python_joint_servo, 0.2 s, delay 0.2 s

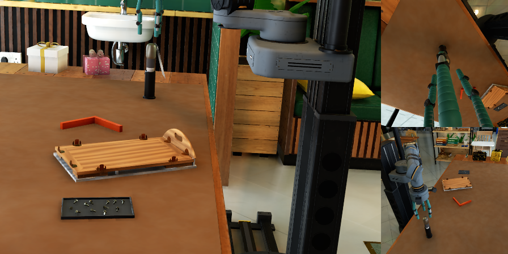R joints 8 48 45 63 -25 86 13, 476 -402 246, 0 0 -100, -100 5 0, 70. Torso joints 784. Base. Camera 328 1785 528, -1 -96 -28, -100 -1 6
arm.servo_j([0.138, 0.832, 0.788, 1.093, -0.434, 1.496, 0.220])
arm.gripper.move(0.070)
torso.move(0.784)
base.move(0.000, 0.000, 0.000)

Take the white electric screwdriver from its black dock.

arm.servo_j([0.109, 0.866, 0.805, 1.120, -0.413, 1.438, 0.236])
